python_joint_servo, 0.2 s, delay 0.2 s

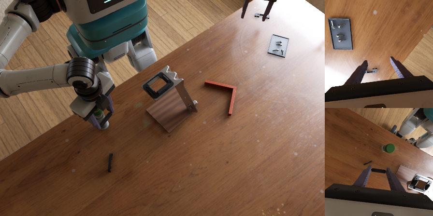R joints 94 53 -79 108 -82 102 35, 428 -236 986, -1 3 -100, -38 92 3, 57. L joints 82 105 -102 97 -90 71 -53, 261 608 805, -1 0 -100, -70 -71 0, 86. Torso joints 334. Base. Camera 868 -302 1828, -38 25 -89, 55 83 0
right.servo_j([1.633, 0.921, -1.370, 1.893, -1.433, 1.777, 0.603])
right.gripper.move(0.057)
left.servo_j([1.435, 1.840, -1.778, 1.694, -1.579, 1.235, -0.927])
left.gripper.move(0.086)
torso.move(0.334)
base.move(0.000, 0.000, 0.000)

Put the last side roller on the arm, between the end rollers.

right.servo_j([1.683, 0.724, -1.369, 1.885, -1.385, 1.768, 0.890])
right.gripper.move(0.053)
left.servo_j([1.438, 1.844, -1.770, 1.696, -1.578, 1.245, -0.929])
torso.move(0.331)
